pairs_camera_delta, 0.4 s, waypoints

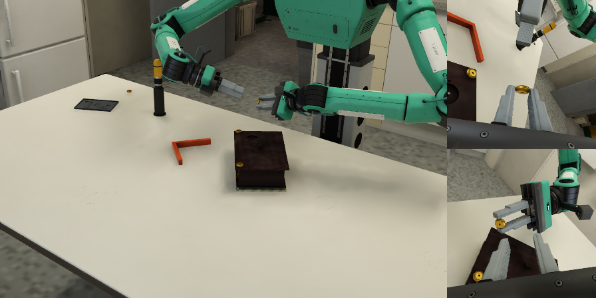R 47 -174 1757, 93 37 5, 16 -26 -95, 34. L 122 -146 1799, -70 0 71, 29 -91 28, 19. Base. Camera 860, 1 -89 -45

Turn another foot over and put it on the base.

R: position x=+6 y=-2 z=+5 rotation rx=+0.1 ry=-0.2 rz=-0.3 | L: position x=-20 y=-7 z=-34 rotation rx=+1.0 ry=-6.2 rz=+4.9 grip=-19 | base forward=+0 left=+0 turn_left=+0.0
